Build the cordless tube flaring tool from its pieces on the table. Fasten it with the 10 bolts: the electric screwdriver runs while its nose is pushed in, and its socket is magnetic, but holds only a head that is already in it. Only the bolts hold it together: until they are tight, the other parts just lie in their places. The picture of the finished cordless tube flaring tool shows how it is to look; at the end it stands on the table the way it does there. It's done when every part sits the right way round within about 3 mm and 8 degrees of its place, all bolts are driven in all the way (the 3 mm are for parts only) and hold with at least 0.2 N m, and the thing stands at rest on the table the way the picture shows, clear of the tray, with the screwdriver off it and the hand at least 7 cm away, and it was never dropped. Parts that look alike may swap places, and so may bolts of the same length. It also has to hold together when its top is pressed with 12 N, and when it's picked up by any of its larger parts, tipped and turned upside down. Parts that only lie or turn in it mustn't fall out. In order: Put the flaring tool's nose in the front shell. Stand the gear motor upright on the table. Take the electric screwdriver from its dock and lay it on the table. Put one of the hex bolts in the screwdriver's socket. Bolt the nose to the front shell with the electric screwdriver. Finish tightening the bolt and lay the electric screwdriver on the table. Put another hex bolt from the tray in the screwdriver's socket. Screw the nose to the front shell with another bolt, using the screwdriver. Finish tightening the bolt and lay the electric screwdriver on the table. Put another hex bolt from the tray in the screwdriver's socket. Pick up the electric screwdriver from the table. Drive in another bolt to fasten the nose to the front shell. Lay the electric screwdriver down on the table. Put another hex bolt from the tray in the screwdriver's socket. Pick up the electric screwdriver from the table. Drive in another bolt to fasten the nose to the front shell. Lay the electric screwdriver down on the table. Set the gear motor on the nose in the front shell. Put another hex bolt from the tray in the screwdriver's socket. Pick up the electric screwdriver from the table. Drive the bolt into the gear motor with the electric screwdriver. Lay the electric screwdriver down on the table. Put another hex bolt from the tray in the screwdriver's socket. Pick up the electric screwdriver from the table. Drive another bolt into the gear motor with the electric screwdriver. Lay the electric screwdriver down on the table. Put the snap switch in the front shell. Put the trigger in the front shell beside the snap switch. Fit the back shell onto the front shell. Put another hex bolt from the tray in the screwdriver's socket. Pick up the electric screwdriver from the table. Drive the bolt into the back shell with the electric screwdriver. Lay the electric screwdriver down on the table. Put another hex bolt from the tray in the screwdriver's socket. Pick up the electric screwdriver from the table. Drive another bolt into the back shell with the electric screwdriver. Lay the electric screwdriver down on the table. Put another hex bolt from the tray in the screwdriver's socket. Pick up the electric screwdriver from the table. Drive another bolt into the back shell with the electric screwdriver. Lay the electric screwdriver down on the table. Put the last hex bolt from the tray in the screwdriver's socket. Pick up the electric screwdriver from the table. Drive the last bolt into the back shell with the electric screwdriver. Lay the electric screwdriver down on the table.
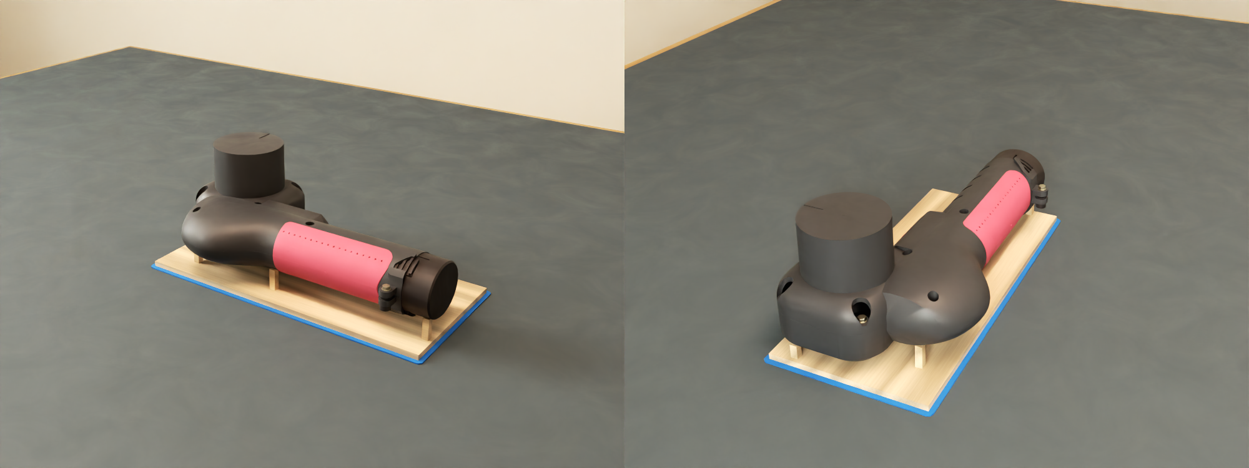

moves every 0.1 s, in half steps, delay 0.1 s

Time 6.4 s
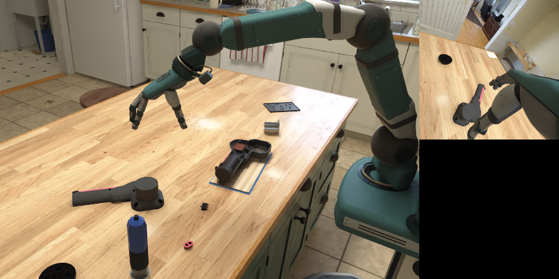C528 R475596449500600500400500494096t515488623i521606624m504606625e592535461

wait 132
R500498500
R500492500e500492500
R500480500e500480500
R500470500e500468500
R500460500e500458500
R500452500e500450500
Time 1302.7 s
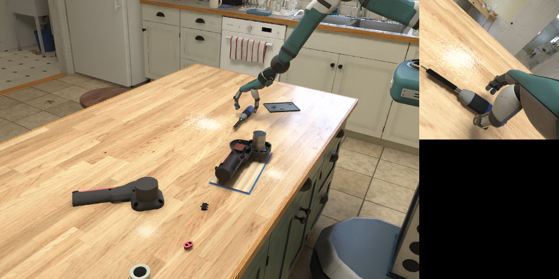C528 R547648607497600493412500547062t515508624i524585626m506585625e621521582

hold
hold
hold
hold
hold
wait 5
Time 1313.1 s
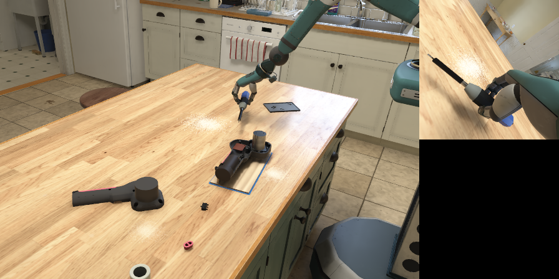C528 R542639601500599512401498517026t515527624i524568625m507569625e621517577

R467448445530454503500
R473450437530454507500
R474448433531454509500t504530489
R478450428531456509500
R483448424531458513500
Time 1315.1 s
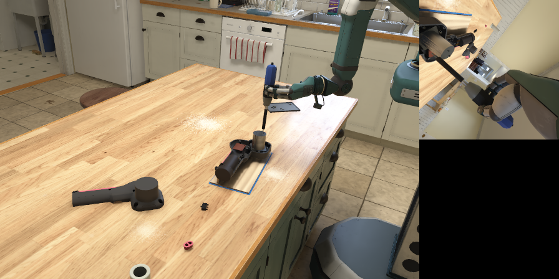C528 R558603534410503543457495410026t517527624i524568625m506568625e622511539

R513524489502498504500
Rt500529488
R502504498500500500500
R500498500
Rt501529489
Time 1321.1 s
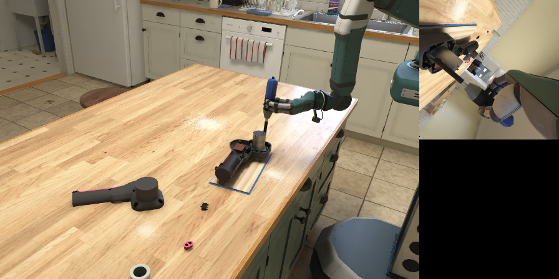C528 R557612531409502542458495409026t515527624i523568625m506569625e618520536

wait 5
R500498500
R502494500
R502492502
R500492502
hold
hold
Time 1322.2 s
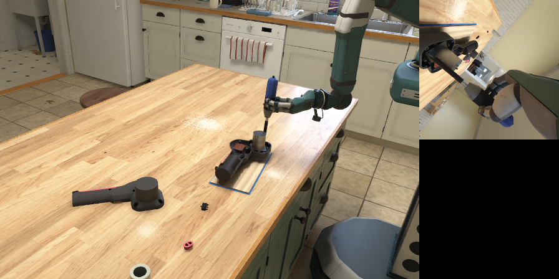C528 R557611532409502542458495409026t515527624i523568625m506568625e618518536

hold
hold
hold
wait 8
Rt503529489
hold
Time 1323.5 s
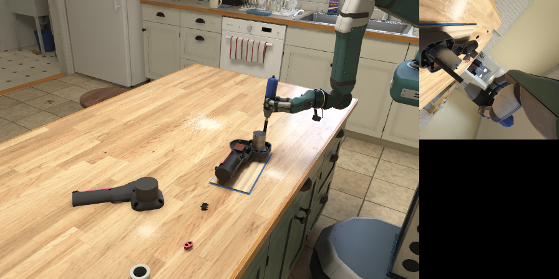C528 R557611532409502542458495409026t515527624i524568625m506568625e618518536

R500498500
R500498498t502529489
R500500496
R500504498
R500506500
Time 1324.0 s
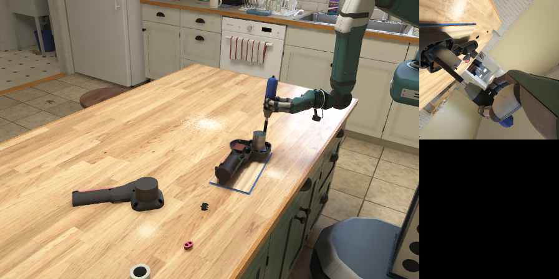C528 R557611531409502541459495409026t516527624i524568625m506568625e618518536

R500506500
hold
R502504500500500500500
R500504500
hold
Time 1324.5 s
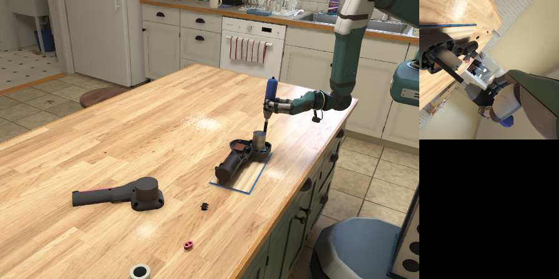C528 R557612531409501541459495409026t515527624i523568625m506568625e618520536

hold
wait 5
R502500500
R502496500
R500494500
R498492500
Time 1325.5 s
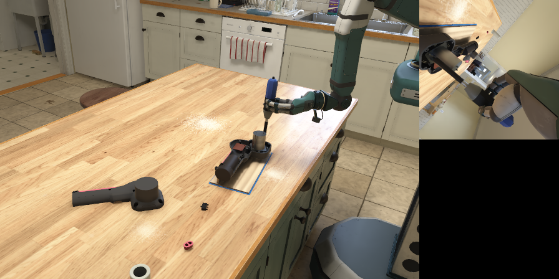C528 R558611531409502541459495409026t515527624i523568625m506568625e618519536

R500492500
hold
hold
hold
R500498500
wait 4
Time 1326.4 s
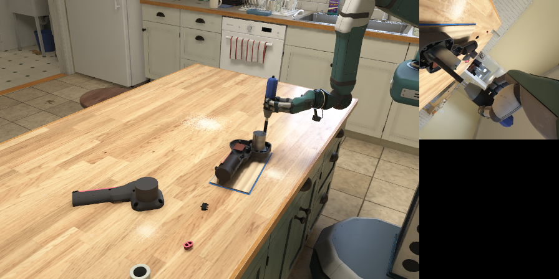C528 R557611531409502541459495409026t516527624i524568625m506568625e618518536

hold
hold
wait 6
R500500502
R500504502
R500506500
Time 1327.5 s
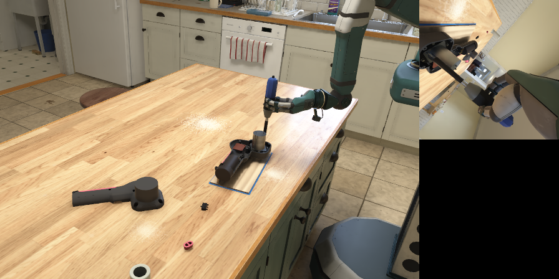C528 R557611531409502541459495409026t516527624i524568625m506568625e618519536

R500506500
R502506500
hold
hold
R500504500
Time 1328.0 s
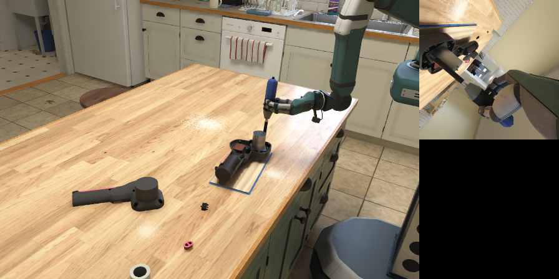C528 R557612531409501541459495409026t515527624i523568625m506568625e618520536

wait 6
R502502500
R502496500
R502492502
R502492502
R500492502
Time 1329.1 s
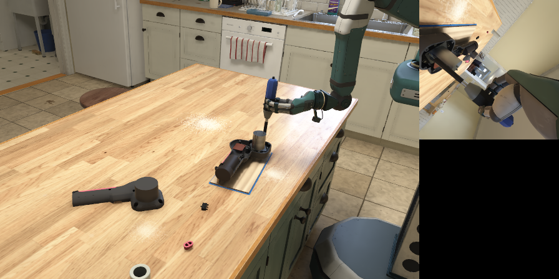C528 R557611531409502541459495409026t516527624i524568625m506568625e618519536

hold
hold
hold
hold
hold
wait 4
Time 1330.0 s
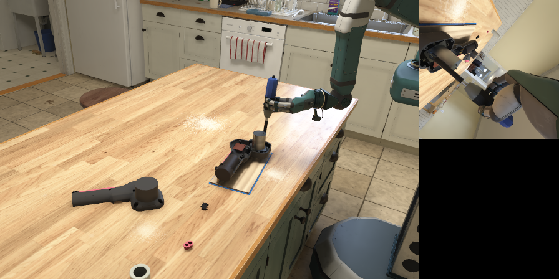C528 R557611531409502542458495409026t516527624i524568625m506568625e618518536

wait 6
R502498502
R502500500
R502504500
R502506500
R502506500
R502504500
R500504500
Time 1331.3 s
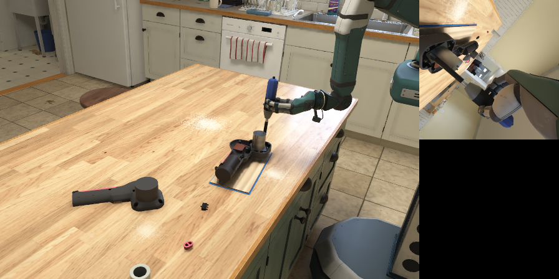C528 R558611531409501542458495409026t516527624i523568625m506568625e618519536

hold
hold
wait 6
R500498500
R500494500
R500492502m500486494
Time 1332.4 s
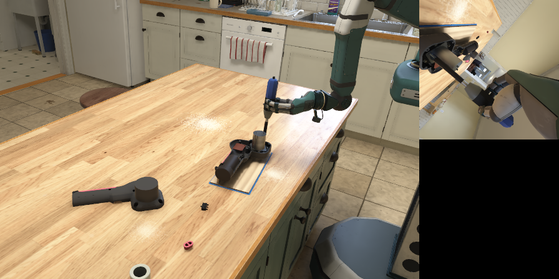C528 R558611531409502541459495409026t515527624i523568625m506568625e618519536

R500490502
hold
hold
hold
hold
hold
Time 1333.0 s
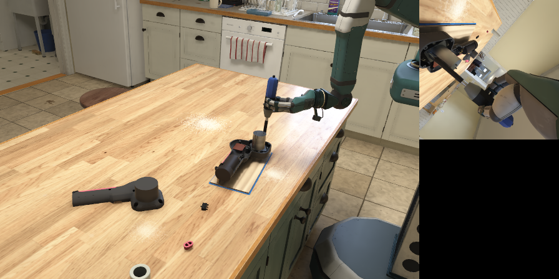C528 R558610531409502542458495409026t516527624i524568625m507568625e618518536

hold
hold
hold
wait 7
R502500500
R504500500
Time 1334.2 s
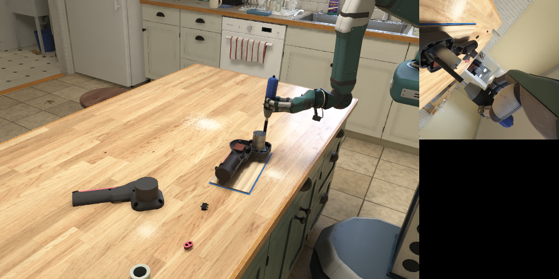C528 R558610531409502542458495409026t516527624i524568625m507568625e618518536

R504502500
R502504502
R500506502
R498506502
hold
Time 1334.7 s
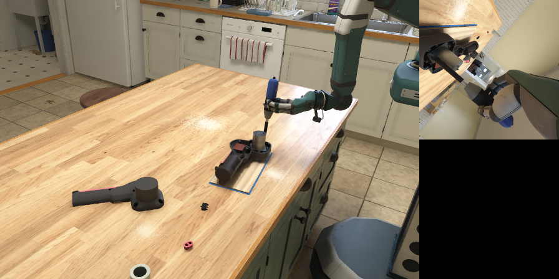C528 R558612532409502542458495409026t516527624i524568625m507568625e618520536

R500500500
Rt501529490
hold
hold
Rt501529489m499487495
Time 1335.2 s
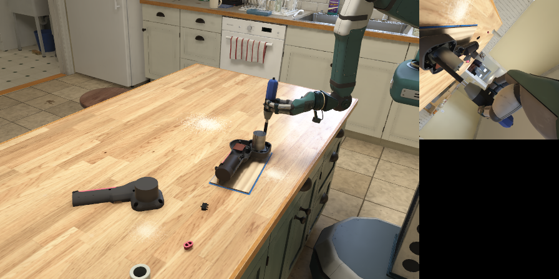C528 R558612532409502542458495409026t516527624i524568625m507568625e618520536

Rt501530489
hold
hold
hold
hold
hold
hold
hold
hold
hold
hold
hold
hold
hold
hold
hold
Ri499485496
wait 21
R500498500502500500500t502532487i497483495m499486495
R496498496506498499500t502533487
R497498492506498497500
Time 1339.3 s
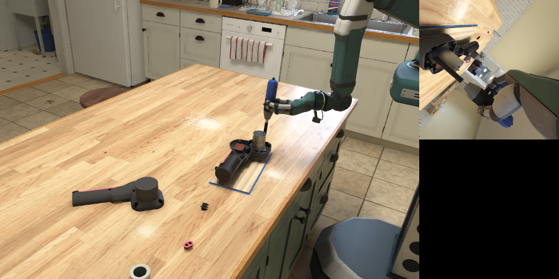C528 R557612531409501541459497409026t516527624i524568625m507568625e618520536

R499502494m499485494
R500506498
R500508500
R502508502
R502504500
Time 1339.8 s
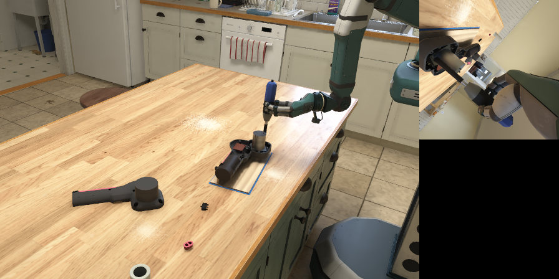C528 R557614530409502541459498409026t516527624i524568625m507568625e618520536

hold
R500504500
hold
hold
R500504500
hold
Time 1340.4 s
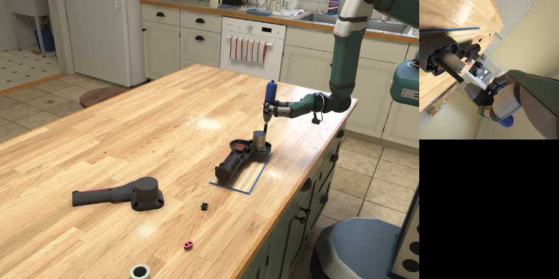C528 R557614530409501541459498409026t515528624i524568625m507568625e617521535

R500502502
R500502502
hold
R500504500i498482494
hold
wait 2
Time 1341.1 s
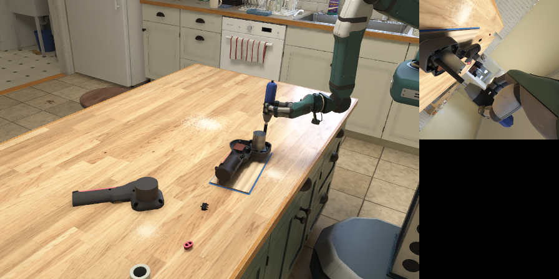C528 R557614530409501541459498409026t515527624i524568625m507568625e617521535

R500504502
hold
R500504500t504533487
hold
R502506500
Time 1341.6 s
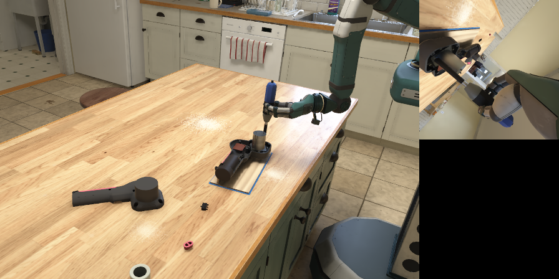C528 R557614530409501541459498409026t515527624i524568625m507568625e617521535

hold
hold
hold
hold
R500506502
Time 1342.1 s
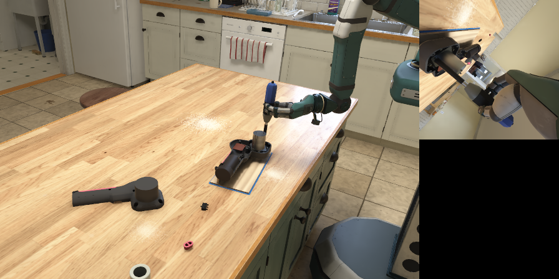C528 R557615530409501541459498409026t515527624i524568625m507568625e617522535

hold
hold
hold
R500506502
Rt504533486
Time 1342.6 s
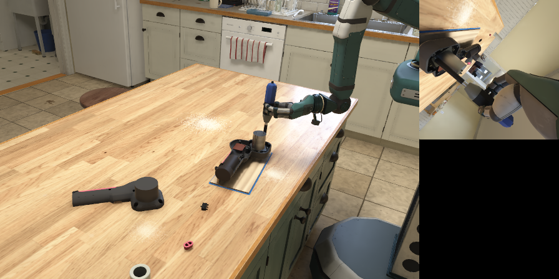C528 R557615530409501541459498409026t515527624i524568625m507568625e617522535

R500506502
hold
R500508500
hold
hold
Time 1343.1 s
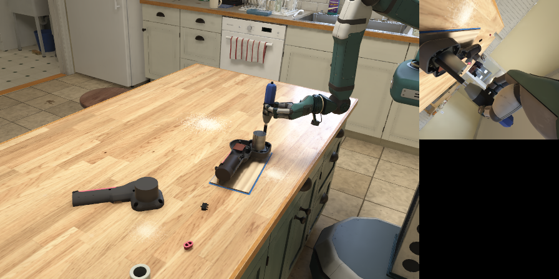C528 R557615530409501541459498409026t515527624i524568625m507568625e617522535

hold
R502506502
hold
Rt505533486
R502506502
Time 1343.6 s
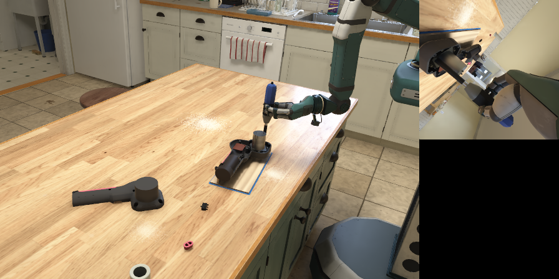C528 R557615530409501541459498409026t515528624i524568625m507568625e616523535

hold
hold
hold
hold
R500506502
